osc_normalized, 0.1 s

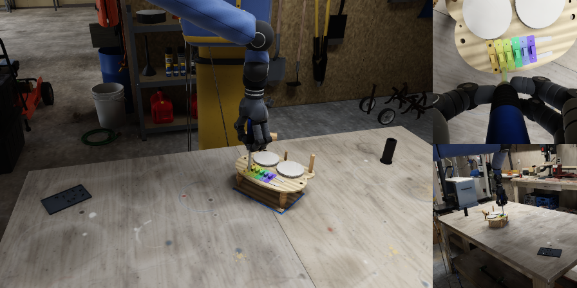R 733 92 202, 5 -2 -100, 82 57 2, 12, tips 0 -20 158, 15 15 159, -15 14 159. Base. Camera 1749 16 793, -87 -3 -50, -4 100 0

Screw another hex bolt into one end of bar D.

[0.003, -0.001, -0.002, 0.000, 0.000, 0.000, 1.00, 0.000, 0.000, 0.000, 0.000, 0.000, 0.000, 0.000, 0.000, 0.000, 0.000, 0.000, 0.000]
